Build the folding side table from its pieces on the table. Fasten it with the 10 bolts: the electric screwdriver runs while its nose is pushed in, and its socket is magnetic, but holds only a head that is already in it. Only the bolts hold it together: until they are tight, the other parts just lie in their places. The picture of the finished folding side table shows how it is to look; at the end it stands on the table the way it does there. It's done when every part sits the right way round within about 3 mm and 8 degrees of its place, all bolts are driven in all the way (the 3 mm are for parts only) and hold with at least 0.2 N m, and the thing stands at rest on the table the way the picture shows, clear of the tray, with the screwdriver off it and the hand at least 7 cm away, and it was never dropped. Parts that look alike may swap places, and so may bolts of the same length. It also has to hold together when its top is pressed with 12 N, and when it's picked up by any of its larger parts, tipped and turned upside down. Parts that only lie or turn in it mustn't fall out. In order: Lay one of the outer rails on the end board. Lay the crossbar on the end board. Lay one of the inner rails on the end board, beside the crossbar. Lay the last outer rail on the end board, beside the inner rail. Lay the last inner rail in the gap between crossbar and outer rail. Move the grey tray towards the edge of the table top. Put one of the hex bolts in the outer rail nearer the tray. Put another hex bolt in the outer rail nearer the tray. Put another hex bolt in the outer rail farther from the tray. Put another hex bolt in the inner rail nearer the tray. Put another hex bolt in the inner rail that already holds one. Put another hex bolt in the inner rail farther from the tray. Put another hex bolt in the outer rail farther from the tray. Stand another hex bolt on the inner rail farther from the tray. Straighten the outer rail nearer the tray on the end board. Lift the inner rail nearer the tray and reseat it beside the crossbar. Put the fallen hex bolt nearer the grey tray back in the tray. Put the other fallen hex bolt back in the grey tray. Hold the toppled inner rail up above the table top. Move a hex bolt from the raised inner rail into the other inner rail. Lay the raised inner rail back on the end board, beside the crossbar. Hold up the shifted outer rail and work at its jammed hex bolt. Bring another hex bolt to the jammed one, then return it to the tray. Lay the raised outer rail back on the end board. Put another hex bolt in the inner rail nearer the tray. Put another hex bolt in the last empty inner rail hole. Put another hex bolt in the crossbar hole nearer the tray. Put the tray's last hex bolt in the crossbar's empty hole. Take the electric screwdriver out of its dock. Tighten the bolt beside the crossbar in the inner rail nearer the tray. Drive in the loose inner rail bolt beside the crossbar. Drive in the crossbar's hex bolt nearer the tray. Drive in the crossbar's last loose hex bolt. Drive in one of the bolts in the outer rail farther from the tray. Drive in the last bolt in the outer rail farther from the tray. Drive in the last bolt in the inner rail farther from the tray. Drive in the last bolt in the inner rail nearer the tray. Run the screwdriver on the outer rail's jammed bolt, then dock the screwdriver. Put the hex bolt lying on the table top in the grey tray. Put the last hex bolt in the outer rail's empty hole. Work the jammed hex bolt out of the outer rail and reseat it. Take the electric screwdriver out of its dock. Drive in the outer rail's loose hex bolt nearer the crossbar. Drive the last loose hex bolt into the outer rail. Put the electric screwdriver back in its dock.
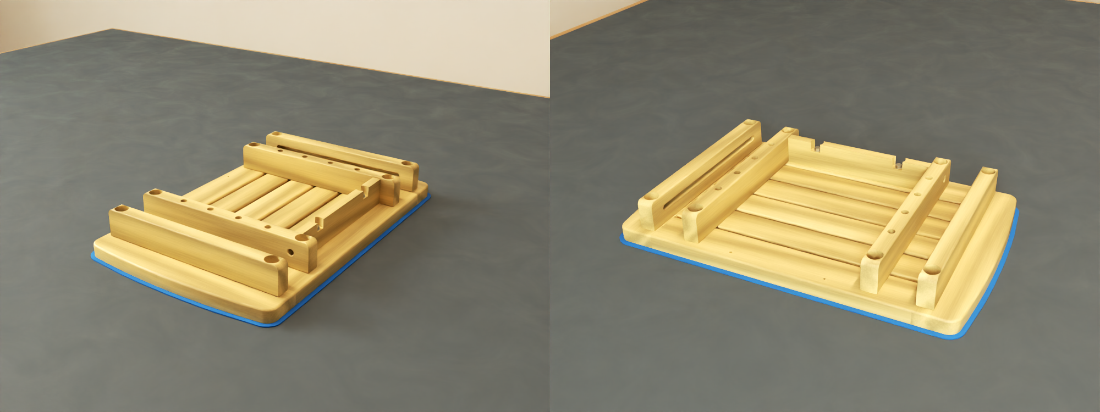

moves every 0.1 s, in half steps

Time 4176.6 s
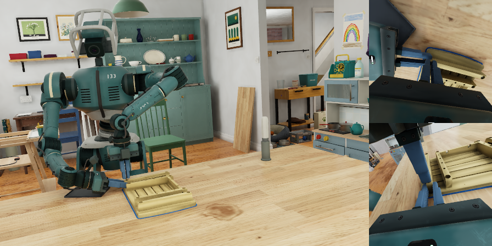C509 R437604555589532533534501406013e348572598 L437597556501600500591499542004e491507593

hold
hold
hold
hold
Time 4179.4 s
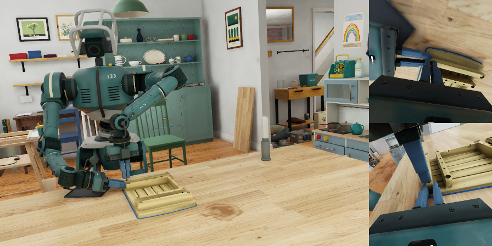C509 R437604555589532533534501406013e348572598 L437597556501600500591499542004e491507593

hold
hold
hold
hold
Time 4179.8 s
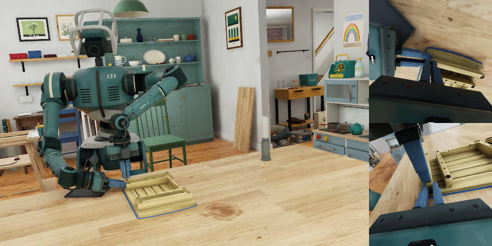C509 R437604555589532533534501406013e349572598 L437597556501600500591499542004e491507593

hold
hold
L498498499
hold
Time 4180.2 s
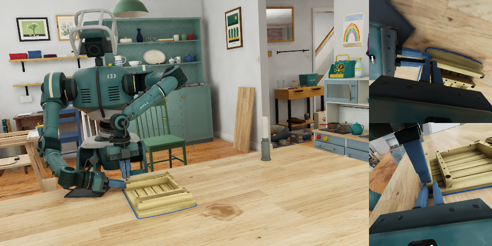C509 R437604555589532533534501406013e349572598 L437597556501600500591499542004e491507593

hold
hold
hold
hold
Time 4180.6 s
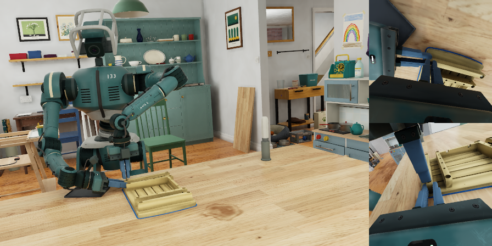C509 R437604555589532533534501406013e349572598 L437597556501600500591499542005e491507593

hold
L498496499
hold
hold
